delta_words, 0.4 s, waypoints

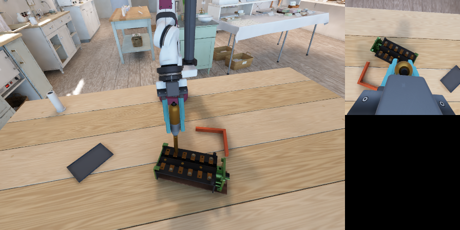R -6 333 318, 6 89 -45, -99 0 -12, 30. Camera 539, -3 66 75, 100 4 0

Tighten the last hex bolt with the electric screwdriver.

R down 5 close 30
